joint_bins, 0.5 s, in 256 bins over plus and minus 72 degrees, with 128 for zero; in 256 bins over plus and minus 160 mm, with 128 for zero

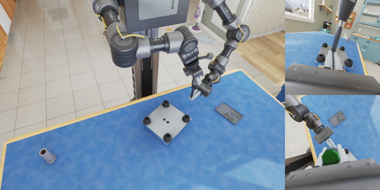R joints 80 4 -89 98 -65 -12 92, 449 101 303, 2 43 -90, 100 -4 0, 32. L joints 31 42 -93 88 24 25 -136, 446 102 157, 42 -90 -6, -91 -42 0, 4. Torso joints 898. Base. Camera 981 -349 929, -63 18 -75, 31 95 -2

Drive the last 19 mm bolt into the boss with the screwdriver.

128 128 128 128 128 128 128 0 128 128 128 127 128 129 128 39 128 128 128 128
